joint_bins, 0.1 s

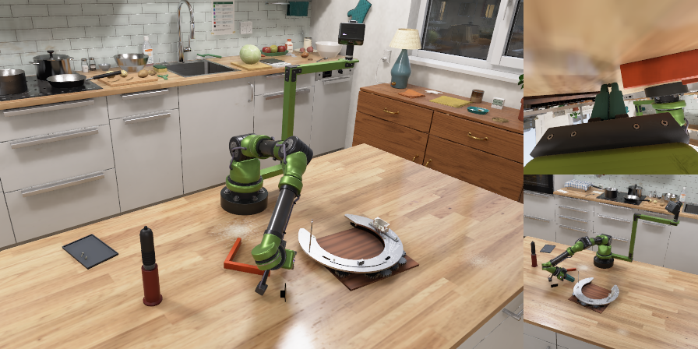R joints 5 70 -44 75 -6 142 121, 350 -113 18, -46 67 -58, -82 -57 0, 6. Camera 1101 -796 747, -71 56 -42, 61 79 3

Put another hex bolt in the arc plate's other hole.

130 126 130 126 123 131 128 0
